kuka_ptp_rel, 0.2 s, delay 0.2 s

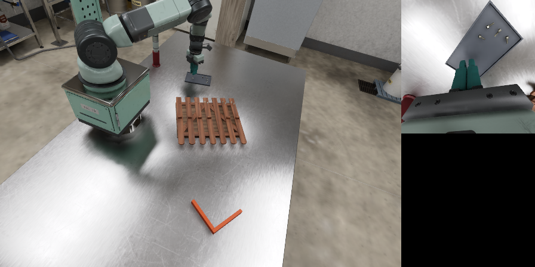R joints -47 69 40 89 -60 44 -130, 166 483 41, 1 2 -100, 89 -45 0, 6. Camera 527 -560 773, -16 64 -75, 92 37 12

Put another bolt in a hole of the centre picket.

PTP_REL {A1 0.35, A2 -3.20, A3 -3.79, A4 1.43, A5 -3.09, A6 -4.88, A7 7.74}
GRIP(0.0)
